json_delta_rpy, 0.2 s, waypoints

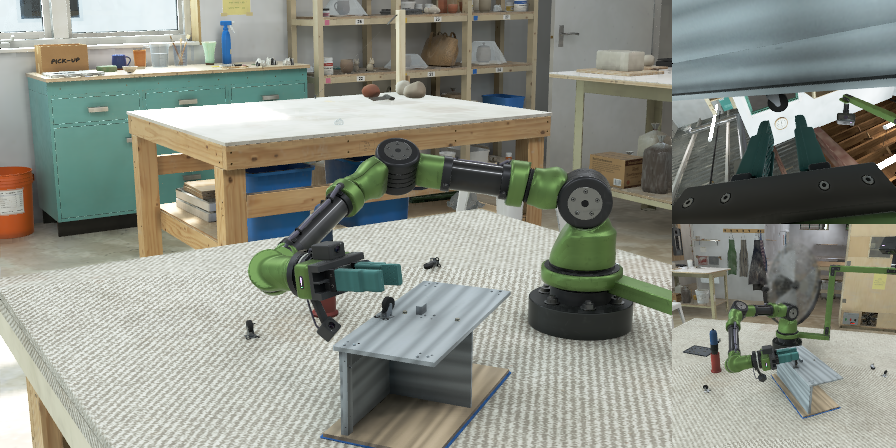R 447 103 176, -32 94 15, -95 -32 0, 28. Camera 1087 1149 540, -46 -85 -23, -88 48 -2

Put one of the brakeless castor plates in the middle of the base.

{"arm": {"position": {"x": 0.5, "y": 2.7, "z": 23.9}, "rotation": {"roll": -14.5, "pitch": -1.3, "yaw": -0.8}}}
